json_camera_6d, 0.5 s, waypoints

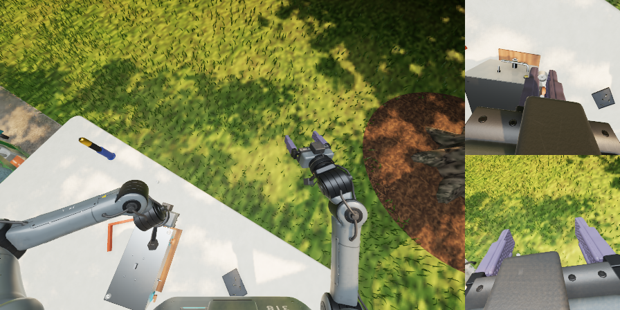R 249 -62 640, -15 -68 72, 99 -16 6, 94. L -245 253 717, 0 36 93, 96 26 -10, 15. Base. Head 0 69. Camera 1758, 0 -36 -93
{"right": {"position": [0.249, -0.062, 0.640], "rotation": [-0.069, -0.721, -0.690, 0.986, -0.155, 0.064], "gripper": 0.094}, "left": {"position": [-0.245, 0.253, 0.717], "rotation": [0.275, -0.898, 0.344, 0.962, 0.257, -0.097], "gripper": 0.015}, "base": [0.000, 0.000, 0.000], "head": [0.001, 1.200]}

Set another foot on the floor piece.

{"right": {"position": [0.249, -0.061, 0.640], "rotation": [-0.069, -0.721, -0.689, 0.986, -0.156, 0.064], "gripper": 0.094}, "left": {"position": [-0.351, 0.255, 0.677], "rotation": [0.275, -0.896, 0.348, 0.961, 0.256, -0.102], "gripper": 0.009}, "base": [0.000, 0.000, 0.000], "head": [0.000, 1.200]}
